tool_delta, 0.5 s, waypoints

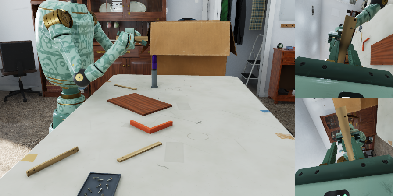R -83 118 1530, 12 0 99, 0 100 0, 38. L -118 128 1588, -13 -1 -99, -1 100 -1, 23. Base. Camera 458, 0 30 95, 100 1 0

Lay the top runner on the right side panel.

R501511530499500500500 L500501499499500501477
